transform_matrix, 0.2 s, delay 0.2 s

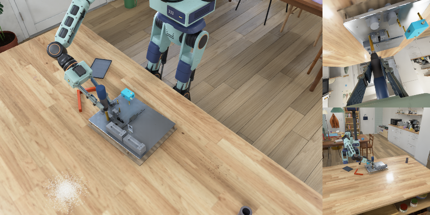R 661 231 918, -9 88 -47, -99 -10 -1, 29. Base. Camera 1020 946 1765, -45 -47 -75, -72 69 0
matrix: 0.054 -0.995 -0.085 0.661 -0.464 -0.101 0.880 0.231 -0.884 -0.008 -0.467 0.918; gripper: 0.029
base: 0.000 0.000 0.000

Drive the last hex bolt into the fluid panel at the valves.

matrix: 0.057 -0.995 -0.083 0.661 -0.475 -0.100 0.874 0.230 -0.878 -0.011 -0.478 0.912; gripper: 0.000
